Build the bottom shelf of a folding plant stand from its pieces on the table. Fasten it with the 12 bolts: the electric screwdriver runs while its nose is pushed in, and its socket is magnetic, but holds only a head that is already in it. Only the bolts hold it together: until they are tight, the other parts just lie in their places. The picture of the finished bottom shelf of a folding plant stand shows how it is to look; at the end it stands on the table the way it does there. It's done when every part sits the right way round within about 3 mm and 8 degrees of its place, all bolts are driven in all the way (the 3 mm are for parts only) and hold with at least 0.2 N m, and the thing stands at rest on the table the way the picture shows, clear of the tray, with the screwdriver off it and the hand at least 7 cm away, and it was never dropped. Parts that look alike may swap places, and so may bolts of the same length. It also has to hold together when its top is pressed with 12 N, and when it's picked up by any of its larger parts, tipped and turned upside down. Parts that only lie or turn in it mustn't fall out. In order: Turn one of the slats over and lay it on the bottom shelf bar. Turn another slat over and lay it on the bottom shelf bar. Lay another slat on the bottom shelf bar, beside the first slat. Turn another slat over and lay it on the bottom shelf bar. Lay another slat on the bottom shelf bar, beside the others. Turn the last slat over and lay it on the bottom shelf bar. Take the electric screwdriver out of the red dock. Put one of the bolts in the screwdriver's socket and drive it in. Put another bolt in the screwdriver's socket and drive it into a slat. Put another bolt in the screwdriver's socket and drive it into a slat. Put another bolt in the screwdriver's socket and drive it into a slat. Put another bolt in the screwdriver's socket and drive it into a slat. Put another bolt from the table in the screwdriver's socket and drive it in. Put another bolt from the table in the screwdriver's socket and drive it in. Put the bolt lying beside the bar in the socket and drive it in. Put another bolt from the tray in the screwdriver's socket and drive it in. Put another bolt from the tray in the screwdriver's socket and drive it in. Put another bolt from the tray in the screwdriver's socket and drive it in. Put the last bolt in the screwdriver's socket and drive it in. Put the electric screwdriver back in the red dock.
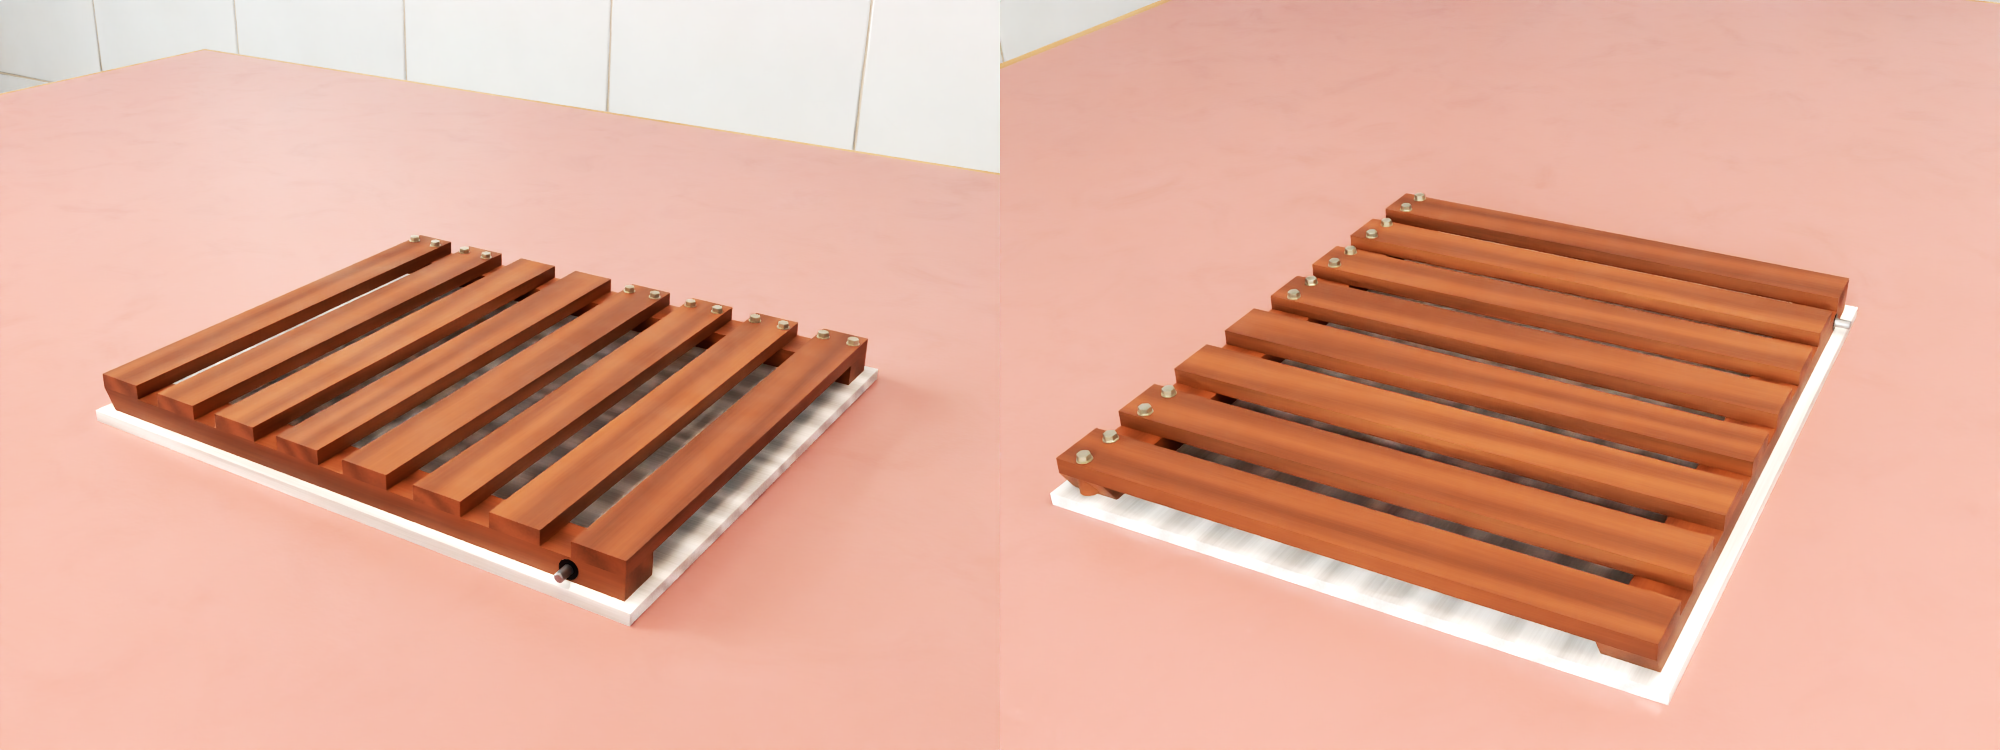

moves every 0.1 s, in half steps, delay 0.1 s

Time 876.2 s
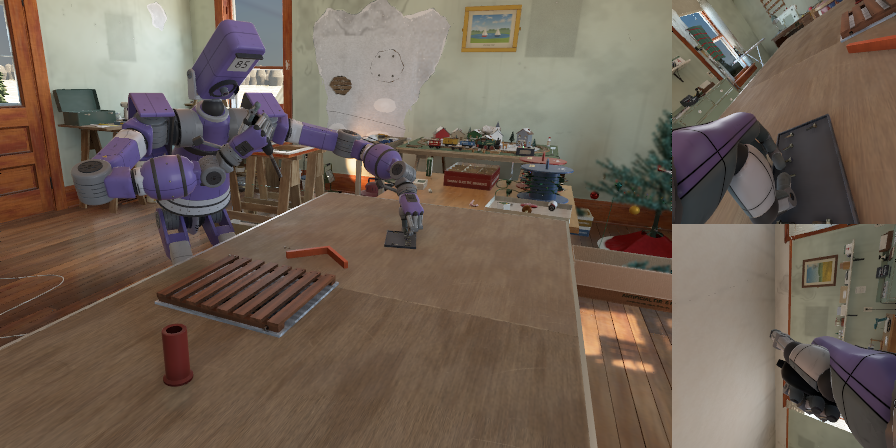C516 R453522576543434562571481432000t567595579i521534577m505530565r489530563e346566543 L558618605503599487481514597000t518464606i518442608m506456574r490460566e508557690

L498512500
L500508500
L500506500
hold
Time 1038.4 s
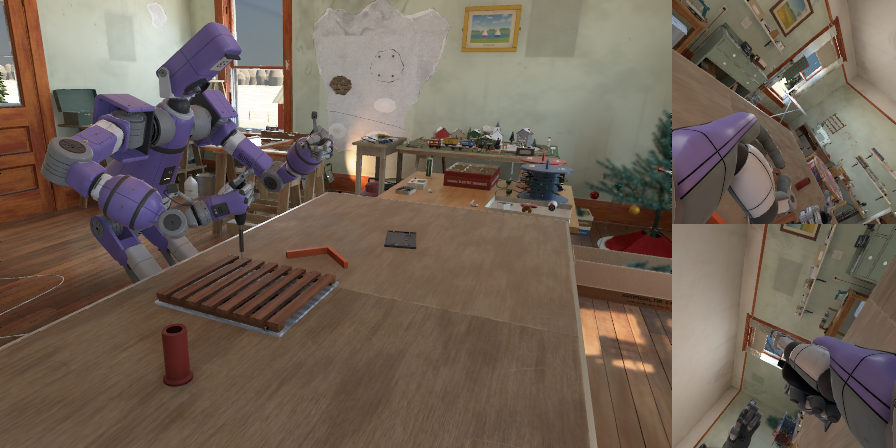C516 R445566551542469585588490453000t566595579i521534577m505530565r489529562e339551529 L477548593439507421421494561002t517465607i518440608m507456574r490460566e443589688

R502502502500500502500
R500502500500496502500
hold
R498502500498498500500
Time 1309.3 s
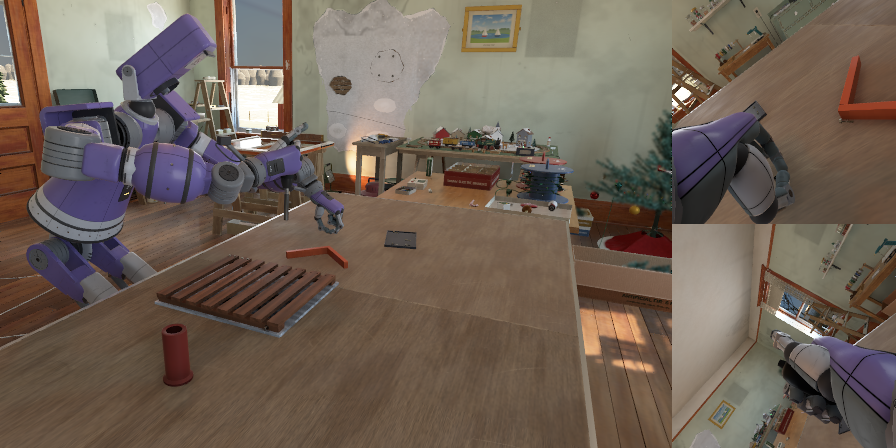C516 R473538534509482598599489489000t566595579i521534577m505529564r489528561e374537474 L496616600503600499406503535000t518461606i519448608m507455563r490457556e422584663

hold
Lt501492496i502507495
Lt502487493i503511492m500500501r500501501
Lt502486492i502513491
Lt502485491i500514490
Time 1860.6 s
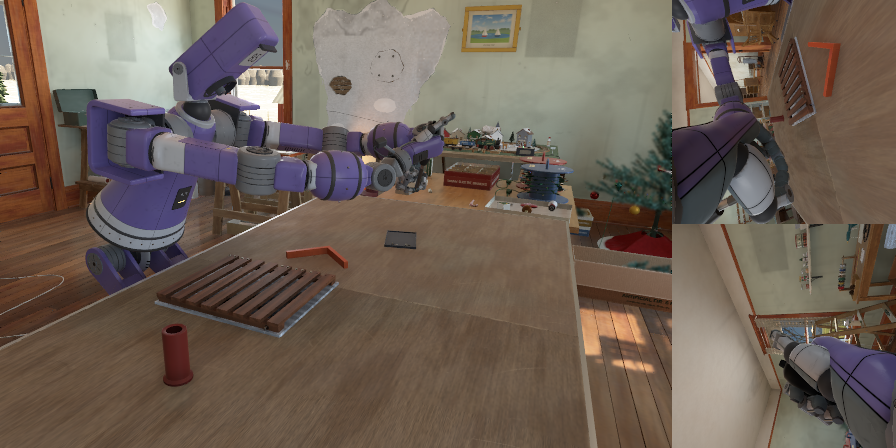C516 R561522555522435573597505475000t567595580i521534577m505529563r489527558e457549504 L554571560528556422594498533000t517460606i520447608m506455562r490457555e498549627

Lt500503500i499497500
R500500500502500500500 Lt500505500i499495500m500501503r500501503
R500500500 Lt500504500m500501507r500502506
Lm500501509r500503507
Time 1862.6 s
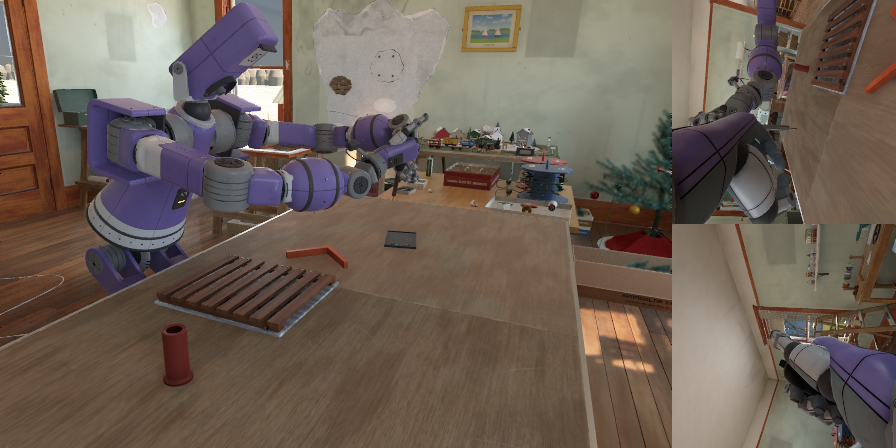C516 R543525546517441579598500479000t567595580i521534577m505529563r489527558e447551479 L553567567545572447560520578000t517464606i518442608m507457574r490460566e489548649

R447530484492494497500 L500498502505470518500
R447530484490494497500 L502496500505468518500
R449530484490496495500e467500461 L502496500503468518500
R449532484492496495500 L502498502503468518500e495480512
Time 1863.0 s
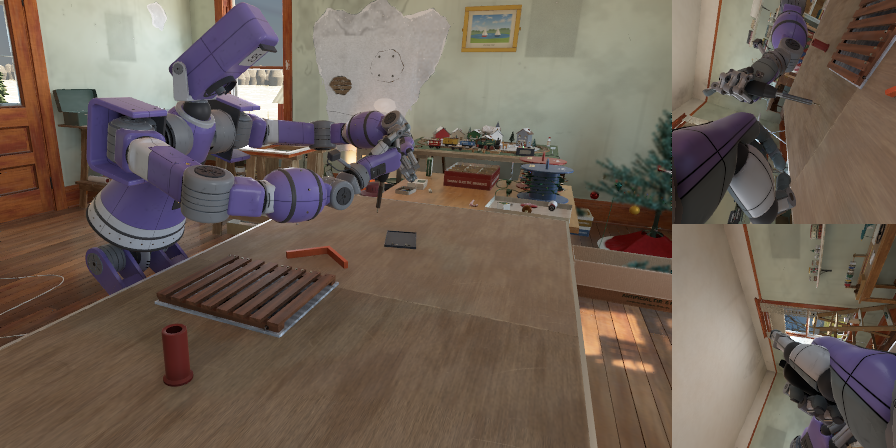C516 R530532542513446583598497482000t567595580i521534577m505529563r489527558e439554470 L553566567545581461533525591000t517464606i518442608m507457574r490460566e487546652

R449528484492496497500 L502496502503468518500
R447528484492496497500 L502494500505468518500
R449528484492494495500 L500498498505470518500
R449526484490494495500 L502496500503468518500
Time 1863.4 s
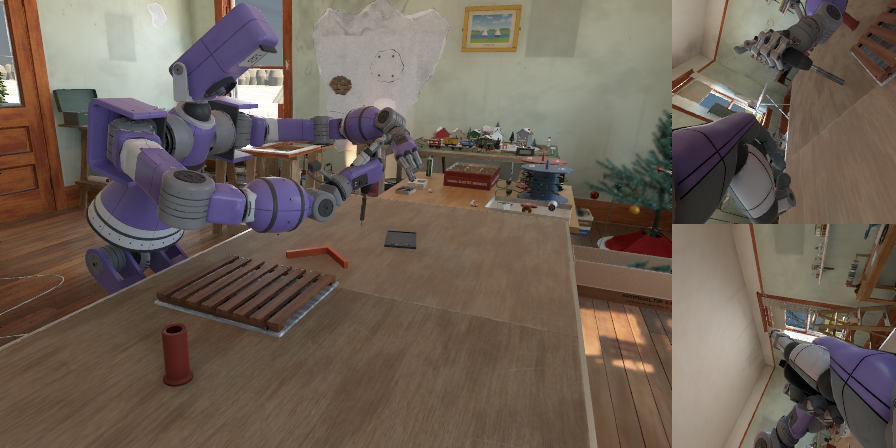C516 R519539539510451586599494484000t567595580i521534577m505529563r489527558e431555463 L554566568541587474508525596000t517464606i518442608m507457574r490460566e486542654

R449524486490496497500 L502496502503468518500
R447524486490496497500 L502498502505468518500
R449524484492496495500 L502498500505468518500
R449526482492496495500e464490477 L502496500503468518500
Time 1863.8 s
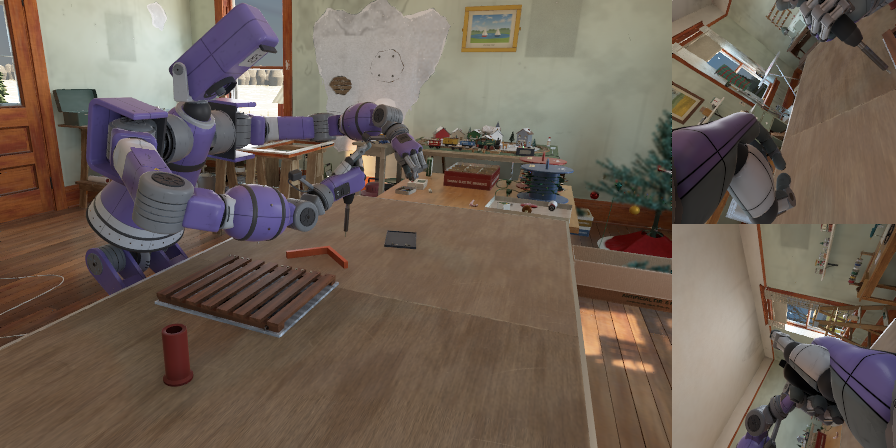C516 R507545536507456590599490488000t567595580i521534577m505529563r489527558e422555457 L554566569533593485481522596000t517464606i518442608m507457574r490460566e487539653

R449530484492496497500 L502498502502468520500
R449528486492496497500 L504498502505468518500
R453530486490496497500 L504500502505468518500
R459526487492496495500 L504498500503468518500
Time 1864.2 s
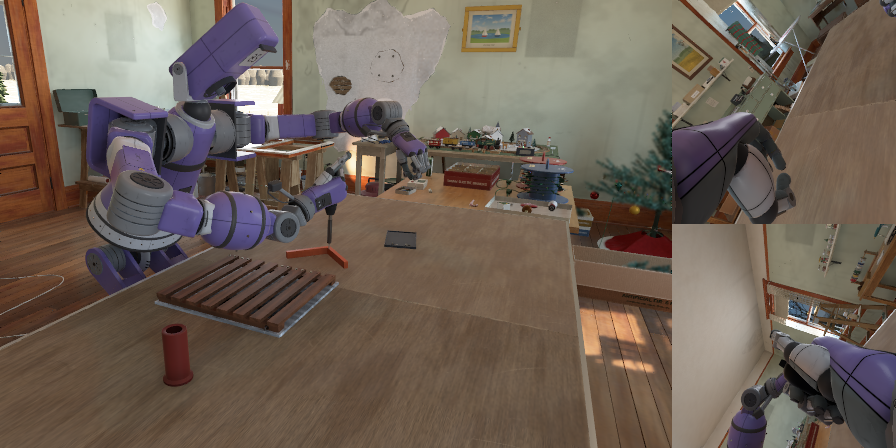C516 R498551533505460591599488490000t567595580i521534577m505529563r489527558e414555452 L554566569523597493459516590000t517464606i518442608m507457574r490460566e489537651

R471524490494496498500 L504498502503468518500
R481526492 L504498502505468518500e512482481
R488526495496498498500e496504500 L506500502505468518500
R492528497 L504502502503468516500
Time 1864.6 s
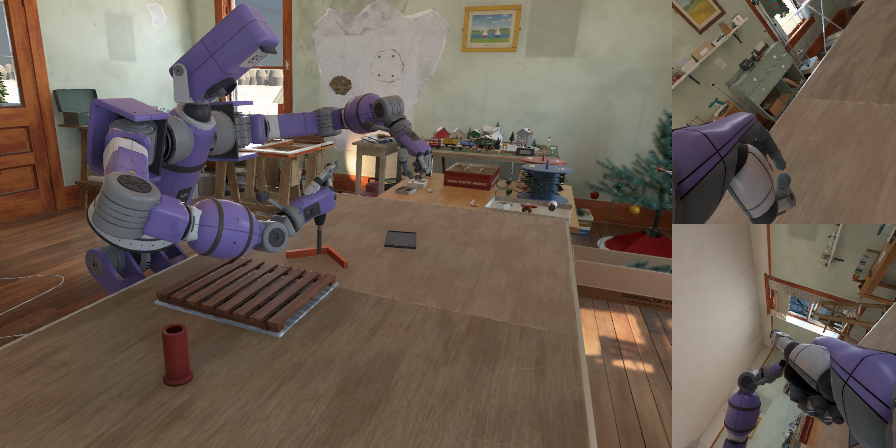C516 R490558530502464593599487493000t567595580i521534577m505529563r489527558e409555450 L555566570509600500435505576000t517464606i518442608m507457574r490460566e491534647

R496526500 L504504504501466514500
R498530502 L501514508503466512500
R500518502 L501512508501464508500
R498510500 L499514508502464506500
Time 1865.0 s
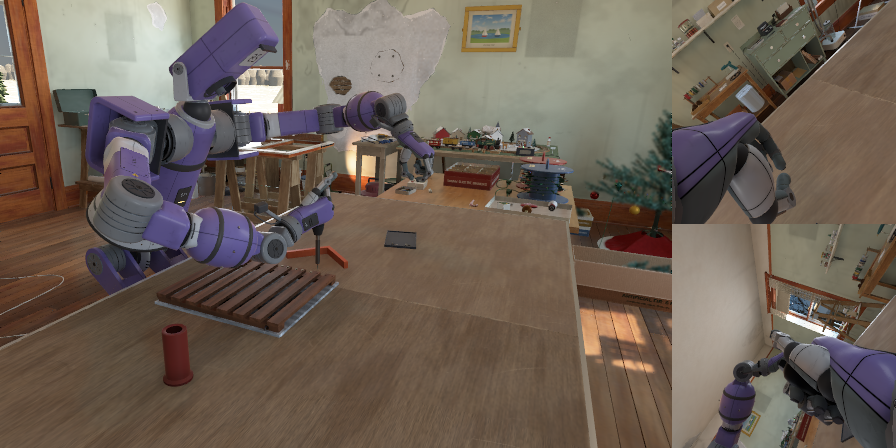C516 R490563530501464593599486493000t567595580i521534577m505529563r489527558e409557451 L555567571498600502418497557000t517464606i518442608m507457574r490460566e492531644

L497520510500464504500
R500502500 L497522510500462502500
L497524512500462502500
L497524512500464500500
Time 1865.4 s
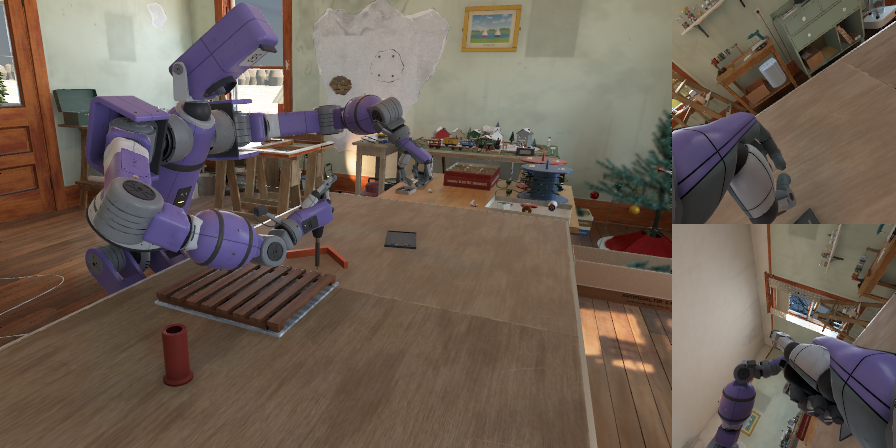C516 R489564530501464593599486493000t567595580i521534577m505529563r489527558e409558451 L554572573495600501405494532000t517464606i518442608m507457574r490460566e493532644

R500498500 L497526512500464500500
L499526512502462500500
L499524510502464500500
L499524512500464500500
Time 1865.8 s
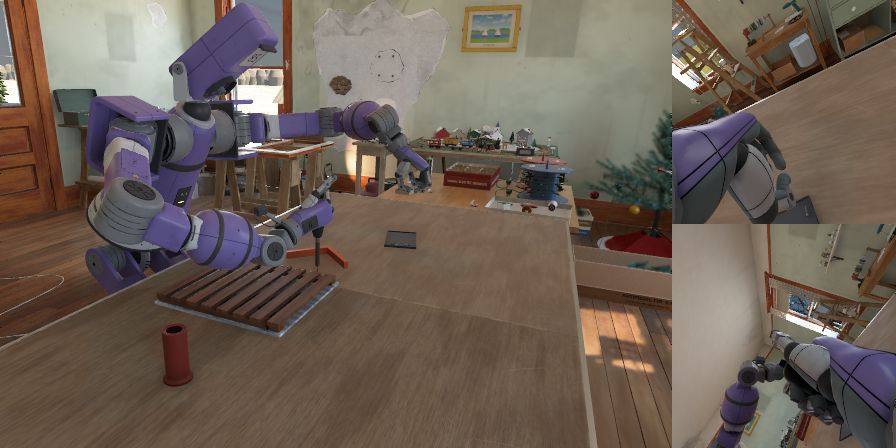C516 R489564530501464593599486493000t567595580i521534577m505529563r489527558e409558451 L554576576494600500400494508000t517464606i518442608m507457574r490460566e493534643

L497526514500462500500
L495526512500462500500
L497526510500464500500
L499524510502464500500e507502483
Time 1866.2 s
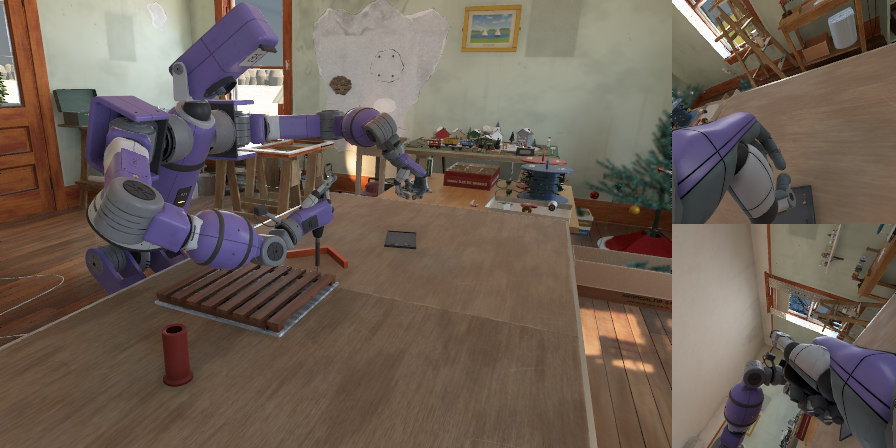C516 R489564530501464593599486493000t567595580i521534577m505529563r489527558e409558451 L553582578494600498403494477000t517464606i518442608m507457574r490460566e494536640

L499526512502462500500
L499524512500462500500
L497524510500464500500
L497524510500464500500
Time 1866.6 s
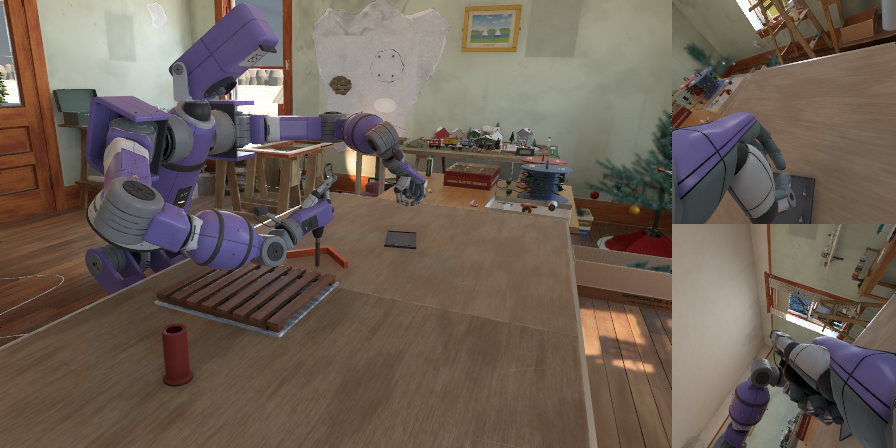C516 R489564530501464593599486493000t567595580i521534577m505529563r489527558e409558451 L553588581495600496413494451000t517464606i518442608m507457574r490460566e496537637

L497524510500464500500
L497526512500462500500
L497526510500462500500e508508477
L497526512502462500500
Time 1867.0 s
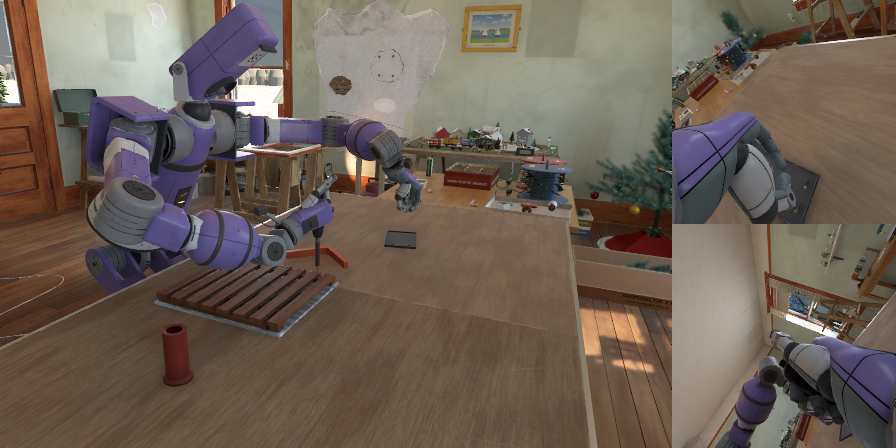C516 R489564530501464593599486493000t567595580i521534577m505529563r489527558e409558451 L553593583496600495427494432000t517464606i518442608m507457574r490460566e497540633

L497526512502464500500
L497526510500464500500
L497524510500464500500
L497524510500464500500
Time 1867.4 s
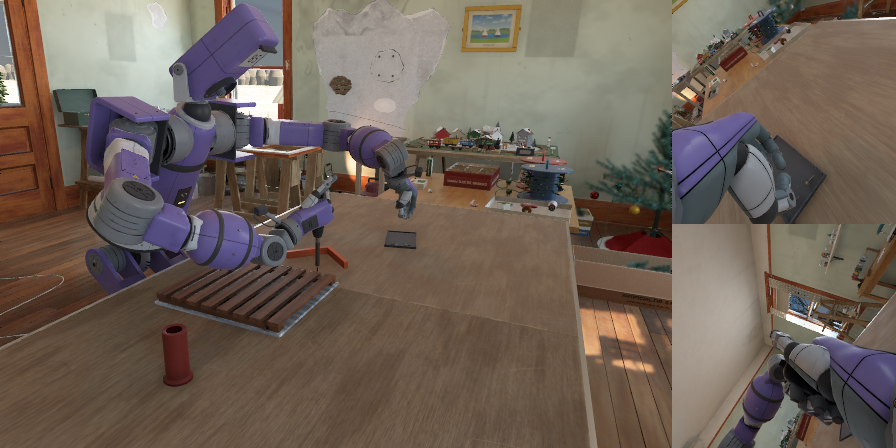C516 R489564530501464593599486493000t567595580i521534577m505529563r489527558e409558451 L552599585498600494453494412000t517464606i518442608m507457574r490460566e498543628

L497526510500464500500
L497534510500466500500
L497544510500472500500e501516482
L497550508500480500500
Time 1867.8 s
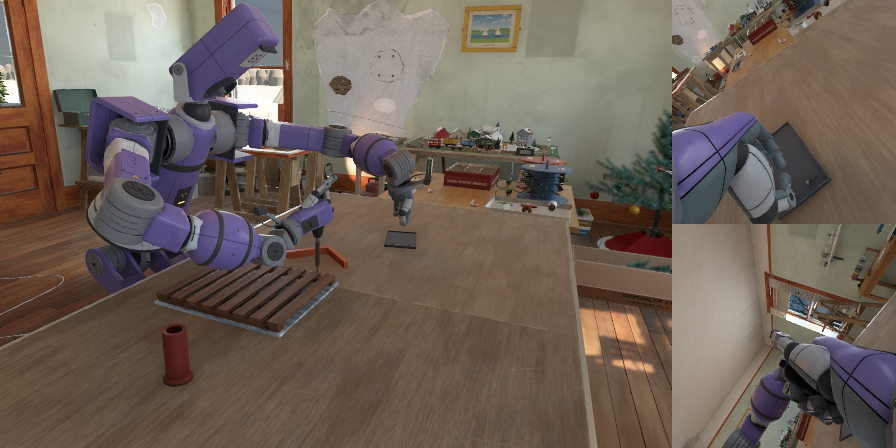C516 R489564530501464593599486493000t567595580i521534577m505529563r489527558e409558451 L552606588499600494477494403000t517464606i518442608m507457574r490460566e499547624

L500542504
L500530500
L500512500
L500504500
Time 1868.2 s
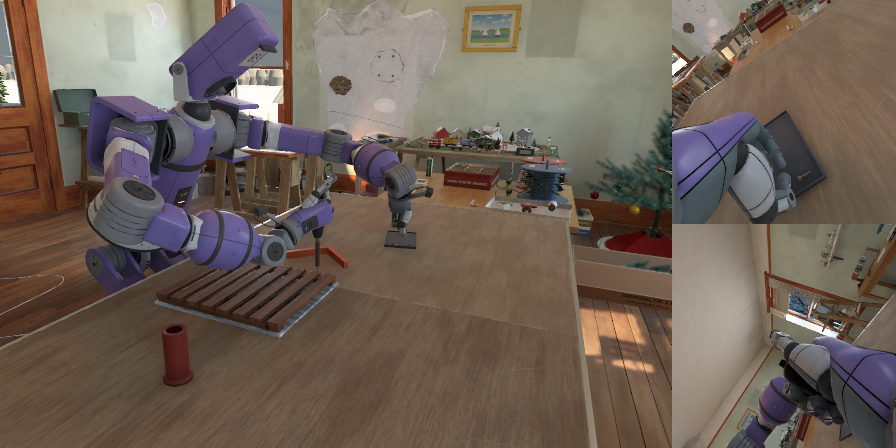C516 R489564530501464593599486493000t567595580i521534577m505529563r489527558e409558451 L552614588499600494483494402000t517464606i518442608m507457574r490460566e499550622

hold
hold
hold
hold
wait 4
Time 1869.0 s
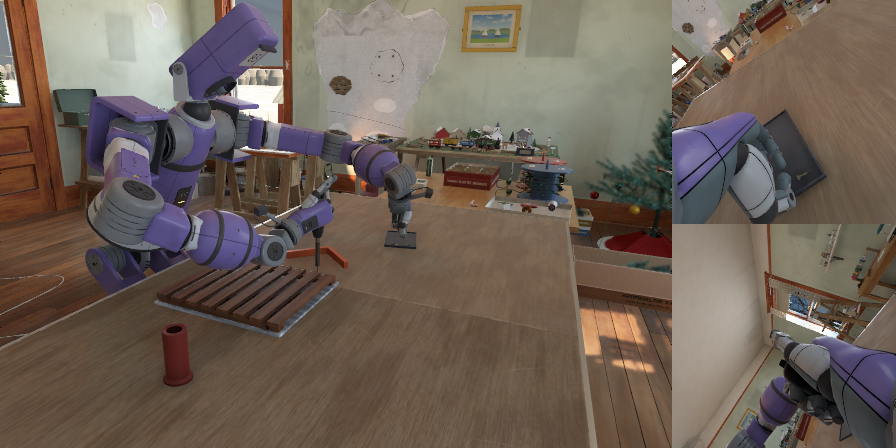C516 R489564530501464593599486493000t567595580i521534577m505529563r489527558e409558451 L552614588499600494482494402000t517464606i518442608m507457574r490460566e499550622

hold
hold
hold
hold
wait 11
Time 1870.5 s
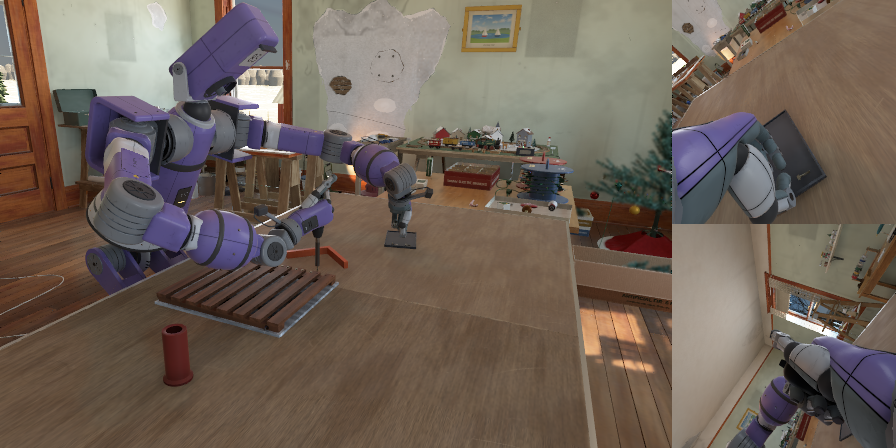C516 R489564530501464593599486493000t567595580i521534577m505529563r489527558e409558451 L552614588499600494482494402000t517464606i518442608m507457574r490460566e499550622

hold
hold
hold
hold
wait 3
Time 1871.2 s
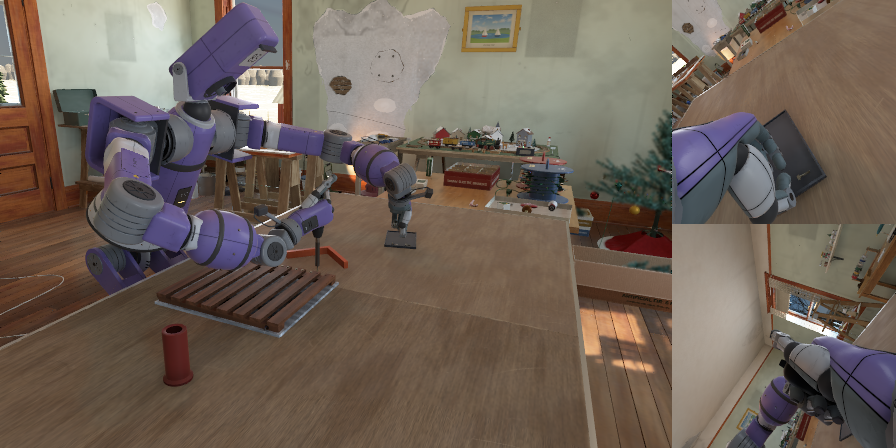C516 R489564530501464593599486493000t567595580i521534577m505529563r489527558e409558451 L552614588499600494482494402000t517464606i518442608m507457574r490460566e499550622

hold
hold
hold
hold
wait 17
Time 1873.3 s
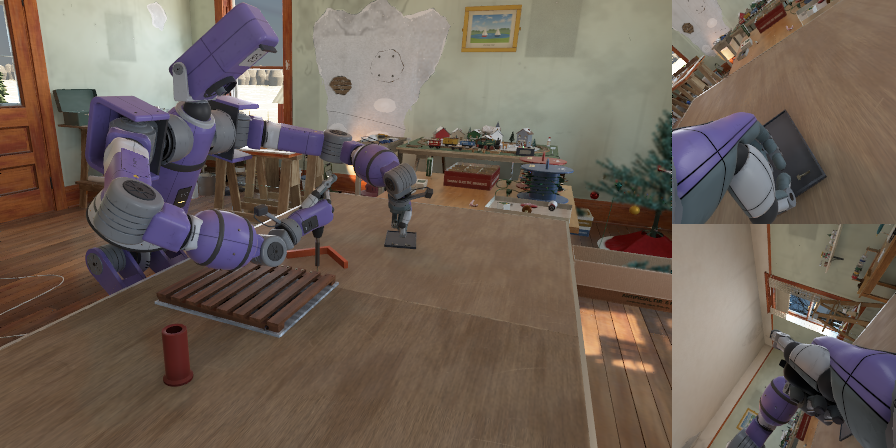C516 R489564530501464593599486493000t567595580i521534577m505529563r489527558e409558451 L552614588499600494482494402000t517464606i518442608m507457574r490460566e499550622

hold
hold
hold
hold
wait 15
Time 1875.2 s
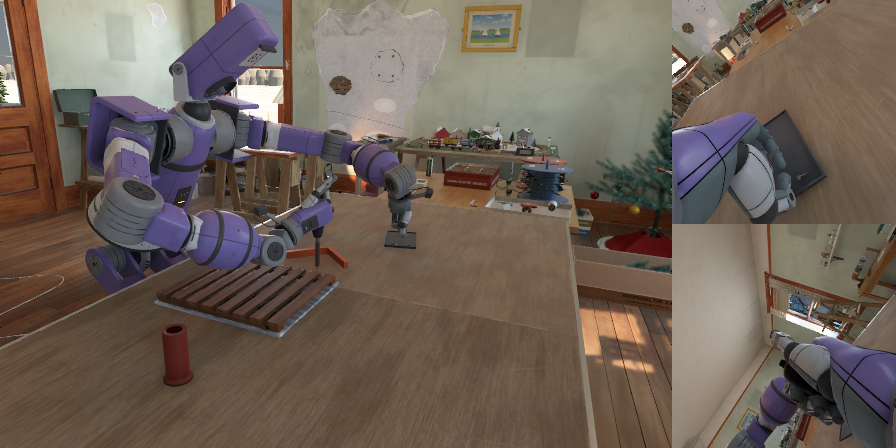C516 R489564530501464593599486493000t567595580i521534577m505529563r489527558e409558451 L552614588499600494482494402000t517464606i518442608m507457574r490460566e499550622

hold
hold
hold
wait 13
R500500500498502500500 L506504498
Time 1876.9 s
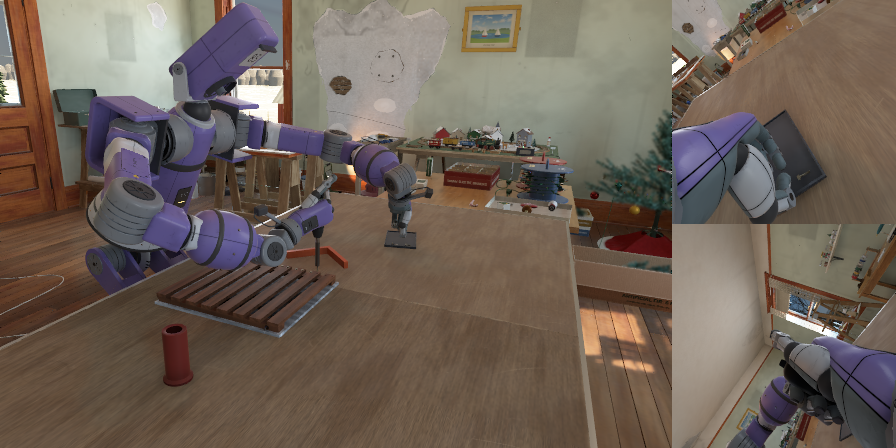C516 R489564530501464593599486493000t567595580i521534577m505529563r489527558e409558451 L552614588499600494482494402000t517464606i518442608m507457574r490460566e499550622

R500502502498504500500 L514514497
R500504502500504500500 L518520495
L520522496502498500500
R500502500500498500500 L516520497
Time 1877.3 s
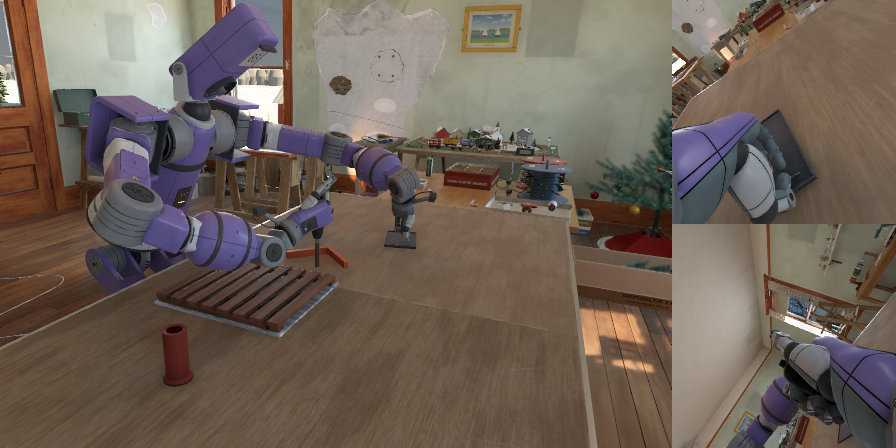C516 R489565530503464593599486491000t567595580i521534577m505529563r489527558e409559451 L555617588499600494483494402000t517464606i518442608m507457574r490460566e499552619

L506516498
R500500500498496500500 L502512500
R498500500 L500508498
L500506498
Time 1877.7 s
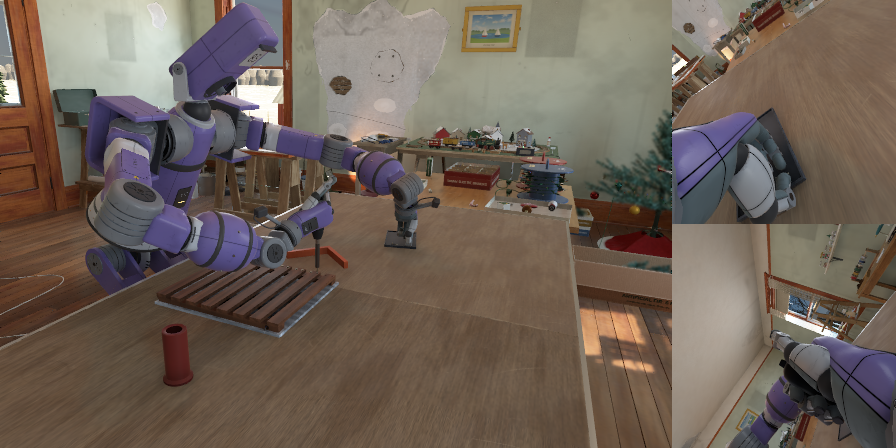C516 R489565530501464593599486493000t567595580i521534577m505529563r489527558e409559451 L556620587499600495483494402000t517464606i518442608m507457574r490460566e499554615

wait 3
Lt501502501
hold
Lt501502502
hold
hold
R502500500 Lt501502502
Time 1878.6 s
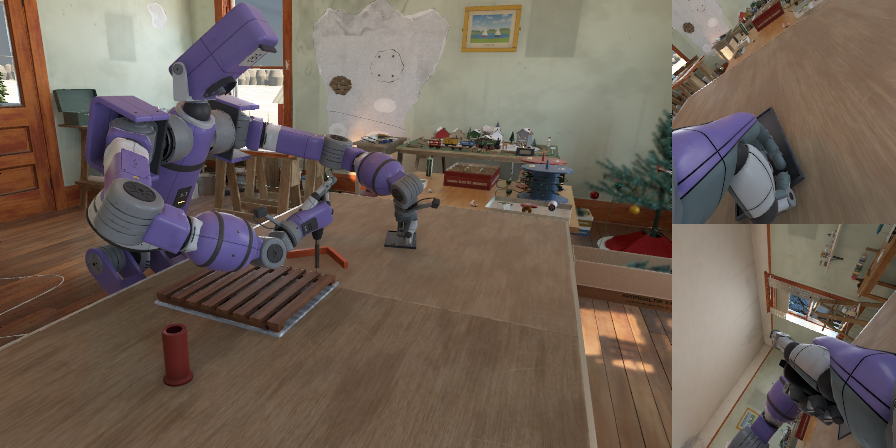C516 R489566530501465593599486493000t567595580i521534577m505529563r489527558e409559451 L556621587499600494483494402000t517463606i518442608m507457574r490460566e499554615

R502502500 L500502502
R500504500
Lt501502502
L500502500
Lt500499501i500503500
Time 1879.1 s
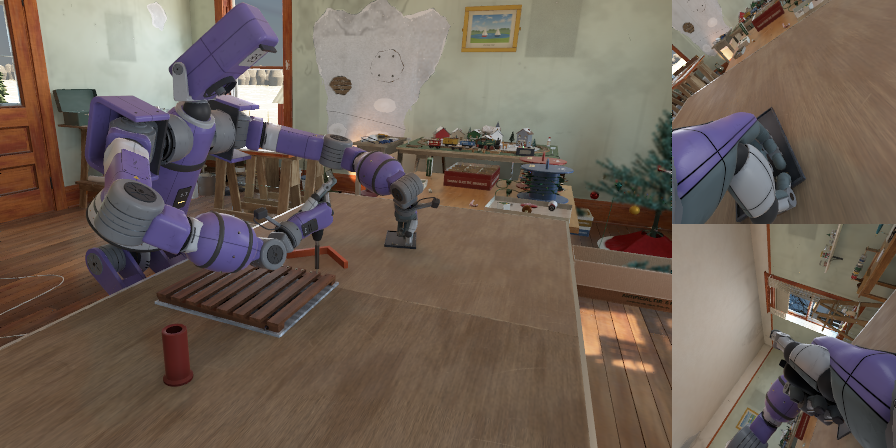C516 R489566530501465593599486493000t567595580i521534577m505529563r489527558e409559451 L556620587499600494483494402000t518464606i518442608m507457574r490460566e499554615

Lt500496500i500505500
hold
Lt500496500i501505500
L498500500t500497500
Lt500501499i500501499
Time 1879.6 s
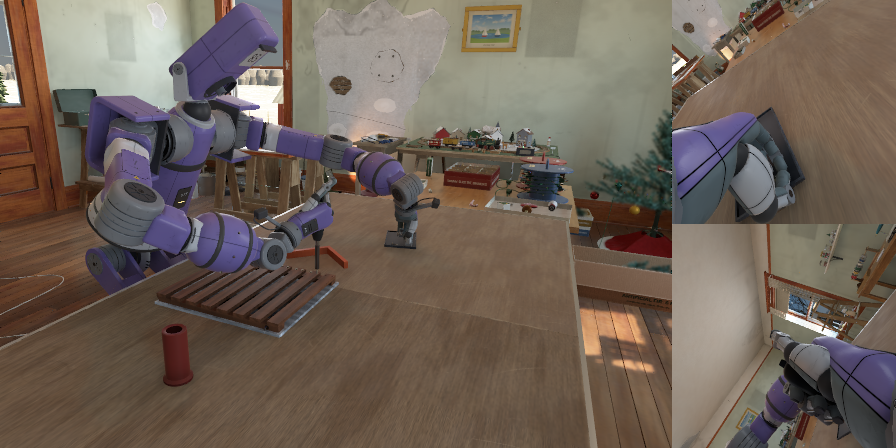C516 R489566530501465593599486493000t567595580i521534577m505529563r489527558e409559451 L556621587499600494483494402000t518460607i519446608m507457574r490460566e499554615

Lt500498497i500503497m500499499r500500498
Lt501496496i501505496m500500497r500500497
hold
Lt501495498m500500497r500500497
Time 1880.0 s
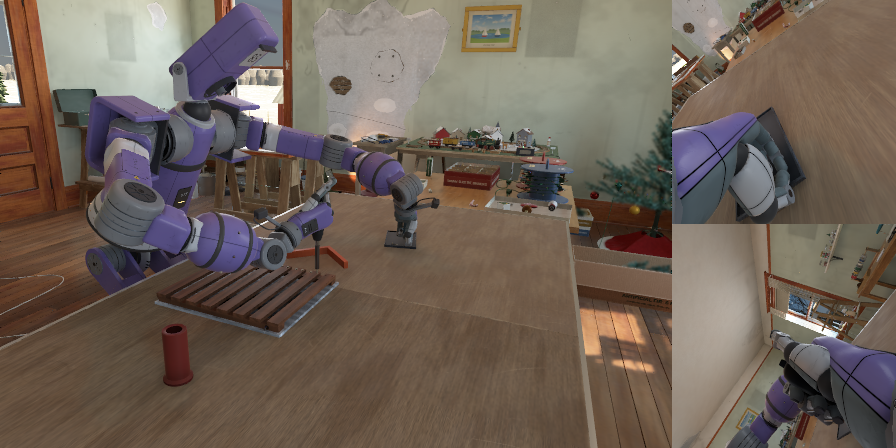C516 R489566530501465593599486493000t567595580i521534577m505529563r489527558e409559451 L556621587499600495483494402000t517461606i519447607m507457574r490460565e499554615

Lm500500497r500500497
Lm500500497
Lm500500497r500500497
Lm500500497
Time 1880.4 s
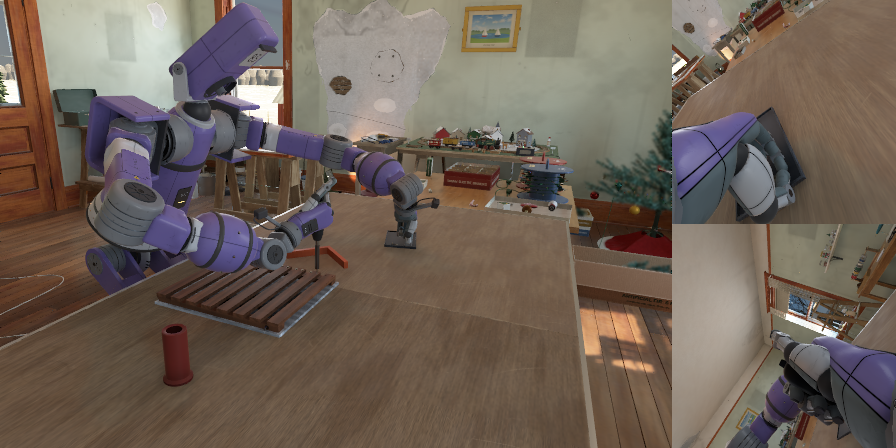C516 R489566530501465593599486493000t567595580i521534577m505529563r489527558e409559451 L556621587499600495483494402000t518460606i519448607m507457569r490459561e499554615

Lm500500497r500499497
L500496500m500500497r500499497
L500492500m500500497
L500486498r500499498
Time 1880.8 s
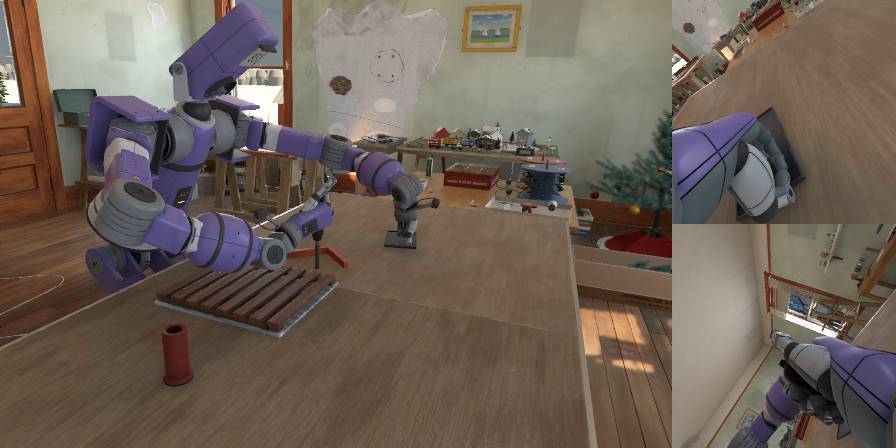C516 R489566530501464593599486493000t567595580i521534577m505529563r489527558e409559451 L556620587499600495483495402000t518460606i519448607m507457566r490459558e499554615

L500480498m500499498
L500478500r500499499
L500480500
L500488500
